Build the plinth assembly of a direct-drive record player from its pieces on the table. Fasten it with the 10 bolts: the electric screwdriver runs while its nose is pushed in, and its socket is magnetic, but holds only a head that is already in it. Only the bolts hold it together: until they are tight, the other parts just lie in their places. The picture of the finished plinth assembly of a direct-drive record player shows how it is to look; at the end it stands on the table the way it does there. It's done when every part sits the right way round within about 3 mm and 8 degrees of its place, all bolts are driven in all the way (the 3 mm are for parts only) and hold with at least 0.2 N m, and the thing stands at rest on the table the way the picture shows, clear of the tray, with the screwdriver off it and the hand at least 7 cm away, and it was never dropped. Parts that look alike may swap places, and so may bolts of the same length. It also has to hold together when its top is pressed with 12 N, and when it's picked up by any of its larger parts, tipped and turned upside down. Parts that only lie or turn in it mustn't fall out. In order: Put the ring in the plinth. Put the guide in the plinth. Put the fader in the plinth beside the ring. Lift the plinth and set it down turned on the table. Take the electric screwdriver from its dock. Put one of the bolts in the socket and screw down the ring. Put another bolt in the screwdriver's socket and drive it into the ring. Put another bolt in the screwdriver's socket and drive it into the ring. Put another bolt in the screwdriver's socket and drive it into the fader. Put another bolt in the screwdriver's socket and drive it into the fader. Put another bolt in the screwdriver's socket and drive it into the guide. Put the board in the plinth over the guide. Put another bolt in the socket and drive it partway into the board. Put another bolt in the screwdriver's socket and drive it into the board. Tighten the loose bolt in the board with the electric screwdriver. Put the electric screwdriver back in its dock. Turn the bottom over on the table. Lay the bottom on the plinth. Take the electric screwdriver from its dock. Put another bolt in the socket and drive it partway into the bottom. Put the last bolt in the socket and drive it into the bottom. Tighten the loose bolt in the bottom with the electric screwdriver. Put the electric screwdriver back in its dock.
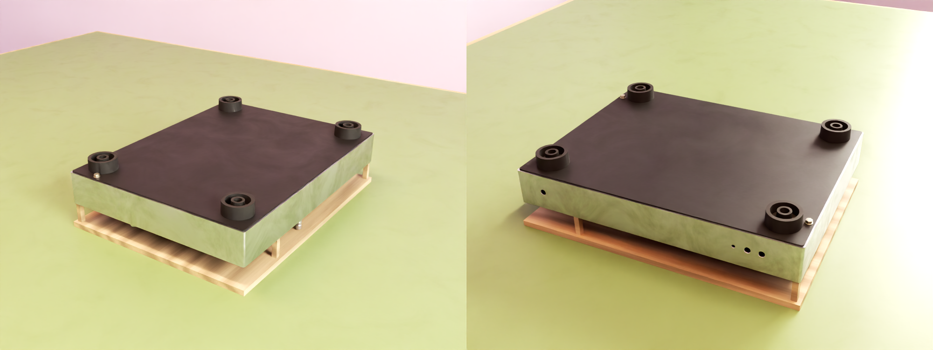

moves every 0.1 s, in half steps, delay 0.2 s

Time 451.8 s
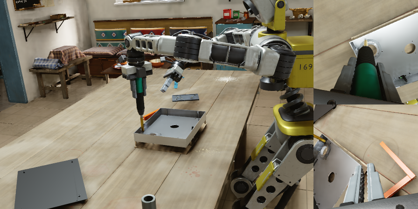C521 R497637655446563445465543583007e594586706 L474618578500600500587500550031e519561522

R501516549503530475500
R504514551503530475500
R507516550503528475500
R509516551502528477500
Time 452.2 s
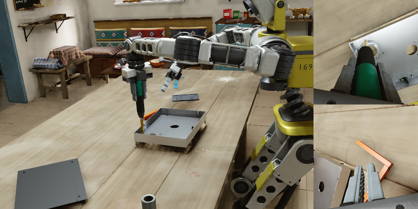C521 R497641666447574458493545589007e595584707 L474620578500600500587500550031e519562522

R510516549502530477500
R514516549503530475500
R514516549503528475500
R517518548503528475500
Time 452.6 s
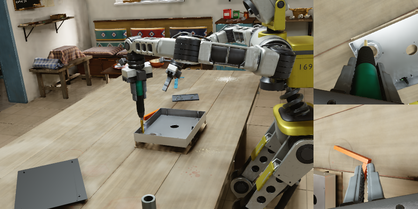C521 R500644677454584471520542588007e594583707 L474619578500600500587500550031e519562522

R521518548503528475500
R523518549504530478500
R526520548504530478500
R530520548503528475500
